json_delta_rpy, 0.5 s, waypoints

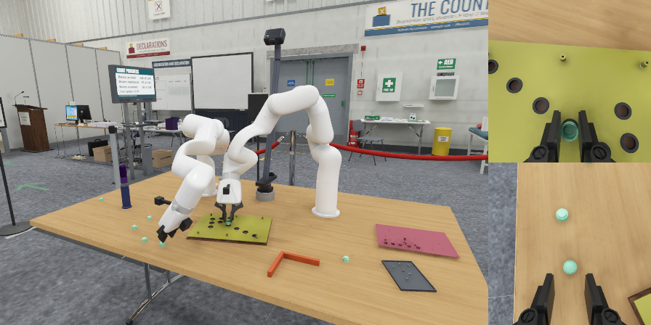R 630 -119 59, -6 -57 -82, -100 9 0, 34. L 393 -2 54, 53 20 -82, 35 -94 0, 19. Camera 1371 569 547, -87 -44 -23, -45 89 -1

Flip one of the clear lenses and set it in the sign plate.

{"left": {"position": {"x": 0.5, "y": -0.4, "z": -3.1}, "rotation": {"roll": -0.1, "pitch": 0.0, "yaw": -0.1}, "grip": 0.12}}
